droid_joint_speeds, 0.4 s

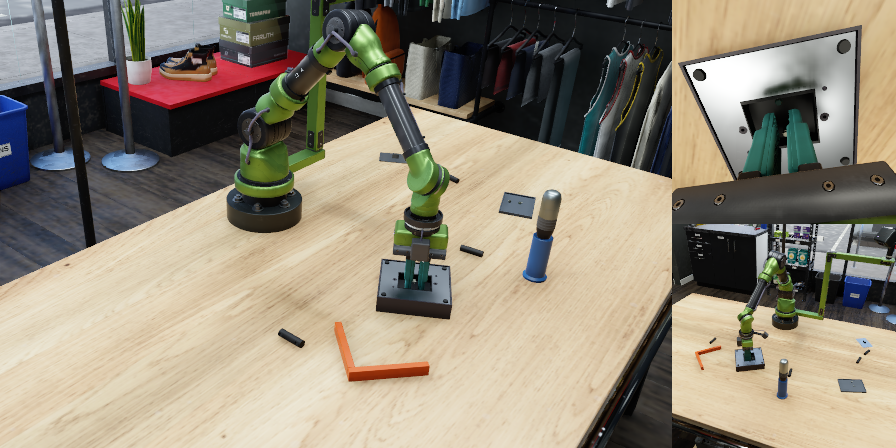R joints -2 36 -12 101 -3 52 30, 431 -56 29, 0 0 -100, 86 50 0, 13. Camera 931 -1023 732, -51 72 -48, 80 60 5

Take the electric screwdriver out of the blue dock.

[-0.02, -0.06, -0.01, -0.01, -0.04, 0.08, -0.01, 0.44]
